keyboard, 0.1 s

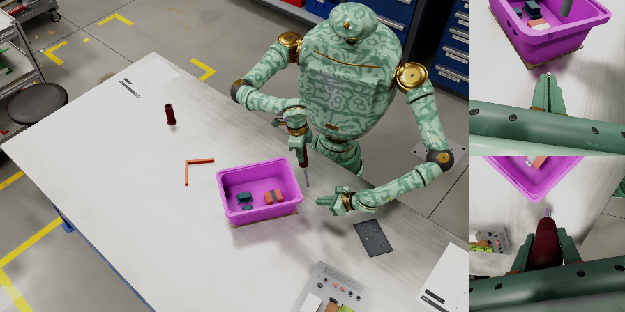R 174 1196 1001, 18 98 -9, 31 3 95, 35. L 252 1436 963, -74 54 40, 47 0 88, 2. Base. Camera 1521, -4 76 64, 100 6 0

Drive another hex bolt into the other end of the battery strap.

R> d7 f9 s4 x13 L> x2
